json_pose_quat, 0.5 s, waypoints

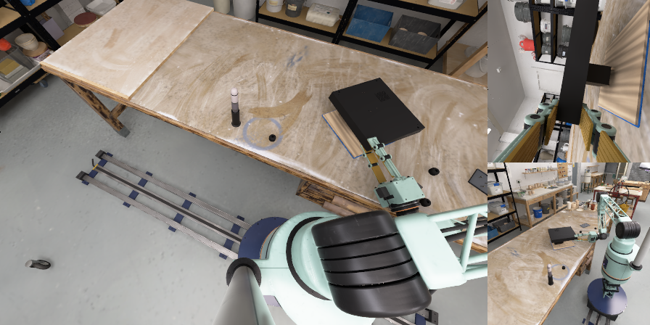R 429 -314 122, 97 24 4, 5 -1 -100, 38. Base. Head 0 65. Camera 41 210 803, 42 0 -91, -1 -100 0
{"arm": {"position": [0.429, -0.314, 0.122], "rotation": [0.564, -0.550, 0.420, -0.452], "gripper": 0.038}, "base": [0.000, 0.000, 0.000], "head": [-0.006, 1.135]}

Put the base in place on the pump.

{"arm": {"position": [0.428, -0.315, 0.096], "rotation": [0.564, -0.549, 0.413, -0.457], "gripper": 0.001}}
